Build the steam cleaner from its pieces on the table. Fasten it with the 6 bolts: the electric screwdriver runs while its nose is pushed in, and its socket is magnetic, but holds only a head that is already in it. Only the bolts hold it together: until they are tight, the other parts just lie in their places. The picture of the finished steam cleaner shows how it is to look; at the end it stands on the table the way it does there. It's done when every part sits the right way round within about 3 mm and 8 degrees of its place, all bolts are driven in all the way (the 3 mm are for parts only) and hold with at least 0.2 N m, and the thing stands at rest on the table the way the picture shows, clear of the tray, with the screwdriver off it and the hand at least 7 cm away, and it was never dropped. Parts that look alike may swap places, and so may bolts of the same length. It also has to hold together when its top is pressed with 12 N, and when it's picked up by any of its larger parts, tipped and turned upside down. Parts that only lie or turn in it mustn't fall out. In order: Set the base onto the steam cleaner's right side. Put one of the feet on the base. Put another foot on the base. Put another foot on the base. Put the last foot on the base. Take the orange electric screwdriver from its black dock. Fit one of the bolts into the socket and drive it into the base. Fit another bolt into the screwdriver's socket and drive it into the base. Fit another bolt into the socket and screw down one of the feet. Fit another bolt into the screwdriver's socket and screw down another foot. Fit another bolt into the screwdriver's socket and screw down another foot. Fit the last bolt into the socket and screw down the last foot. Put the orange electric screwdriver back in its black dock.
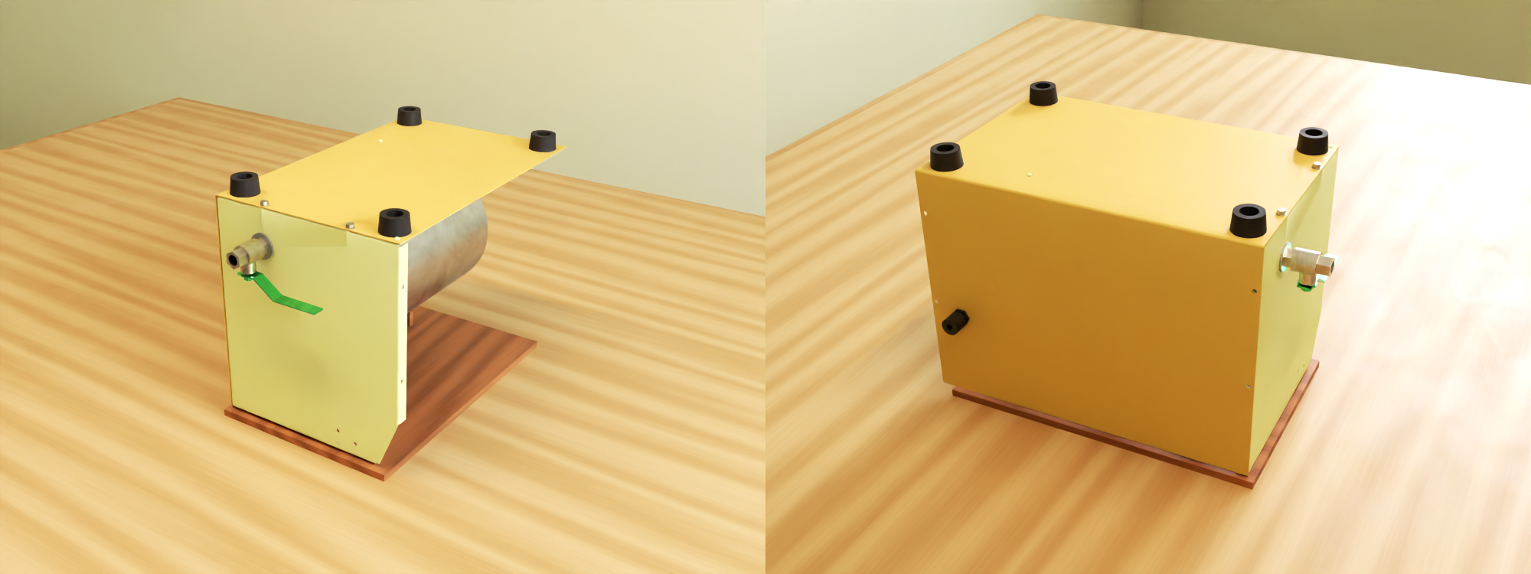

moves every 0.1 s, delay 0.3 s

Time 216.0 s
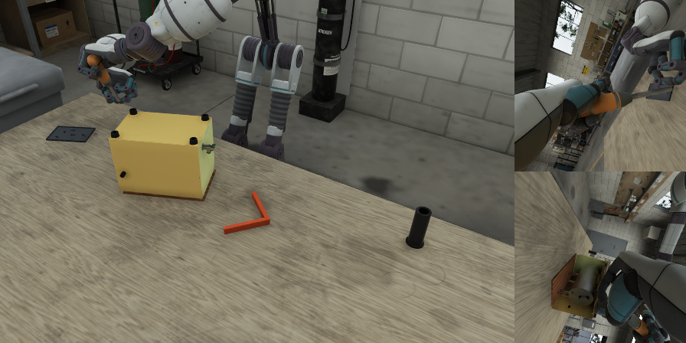C536 R387667590508528404599489505000t524549633i528565635m509556578e390666743 L375636556440576474571535439000t583381598i531459593m508459579e521544560

R503500495
R503499495
R502499496
R501499497
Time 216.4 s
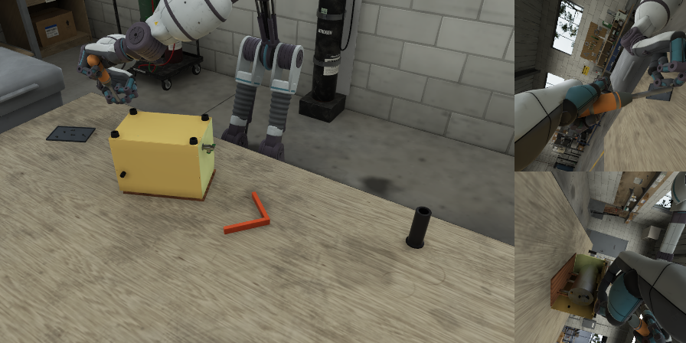C536 R387667588508528404599489505000t524550633i528565635m509556578e390666741 L375636556440576474571535439000t583381598i531459593m508459579e521544560

R501499499
R500498500
R500498501
R500498500
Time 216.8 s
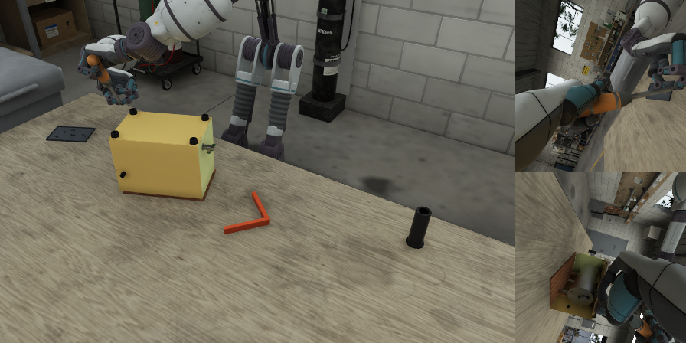C536 R388666586508528404599489505000t524550633i528565635m509556578e390667740 L375636556440576474571535439000t583381598i531459593m508459579e521544560

R501498500
hold
R500499500
R500498499
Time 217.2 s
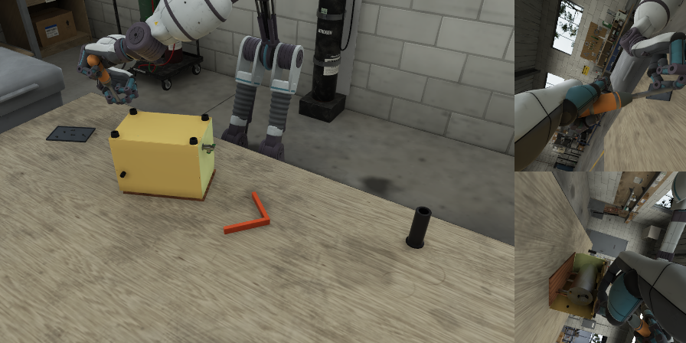C536 R388666586508528404599489505000t524550633i528565635m509556578e389667740 L375636556440576474571535439000t583381598i531459593m508459579e521544560

hold
R500500501
R500500501
hold
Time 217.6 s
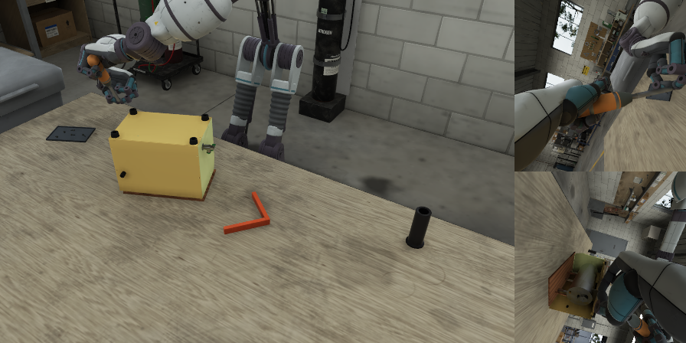C536 R388665586508528404599489505000t524550633i528565635m509556578e389666739 L375636556440576474571535439000t583381598i531459593m508459579e521544560

hold
hold
hold
hold
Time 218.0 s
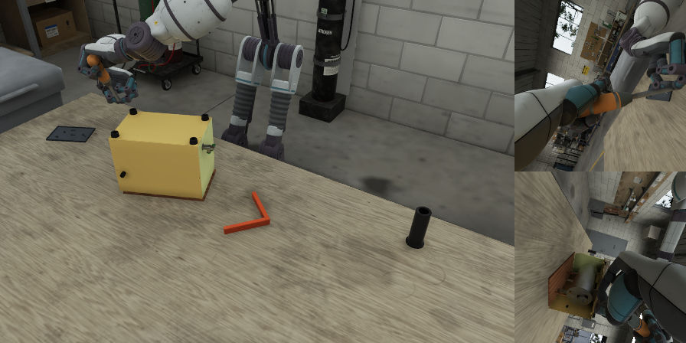C536 R388665586508528404599489505000t524550633i528565635m509556578e389667740 L375636556440576474571535439000t583381598i531459593m508459579e520544560

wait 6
R501500499
R501501498
hold
R500500498
Li500499491
R500500499
R500500499503500500500 Lm500495492
